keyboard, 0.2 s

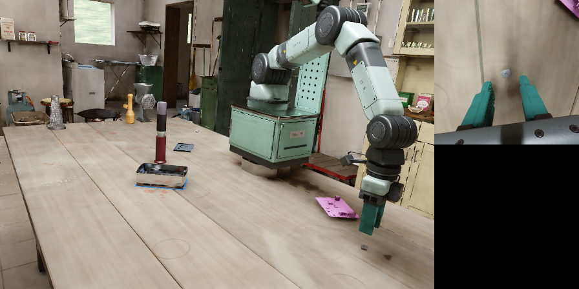R 385 355 679, 0 100 0, 68 0 73, 39. Camera 420, 2 27 96, 100 -8 0

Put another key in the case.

> d4 f7 s2 z3
